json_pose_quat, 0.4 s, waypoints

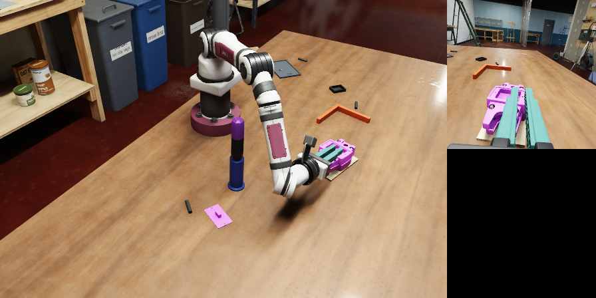R 432 -58 855, 19 97 -14, 98 -20 0, 10. Camera 630 -968 1528, -42 68 -61, 85 53 0
{"arm": {"position": [0.432, -0.058, 0.855], "rotation": [0.414, -0.584, -0.481, -0.507], "gripper": 0.010}}

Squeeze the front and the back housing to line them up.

{"arm": {"position": [0.432, -0.062, 0.861], "rotation": [0.416, -0.582, -0.481, -0.507], "gripper": 0.024}}
